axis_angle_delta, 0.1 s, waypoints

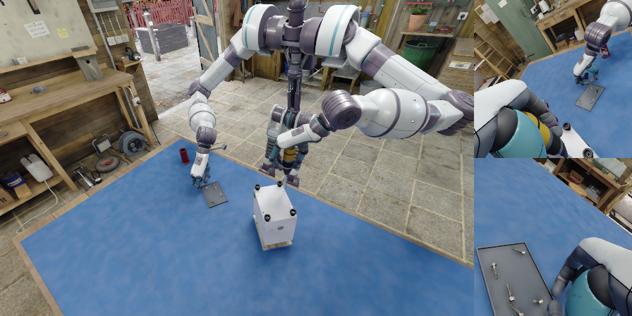R 586 -160 29, -3 0 -100, 99 14 -3, 0, tips 24 44 133, 27 72 135, 9 54 93. L 531 253 327, 0 -2 -100, -54 84 -2, 27, tips 22 -32 153, 34 -78 154, 9 -81 154. Base. Camera 1087 481 843, -60 -49 -64, -60 80 -5

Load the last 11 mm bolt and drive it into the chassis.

right position: 0.0 0.0 -0.1; gripper: 0.1; thumb: 0.0 0.1 -0.1; index: 0.0 0.0 0.0; middle: 0.0 0.0 0.0
left position: 0.3 0.0 -0.4; gripper: 1.1; thumb: 0.3 -3.1 -1.0; index: -0.3 1.5 -0.5; middle: -0.1 1.7 -0.7
base: 0.0 0.0 0.0
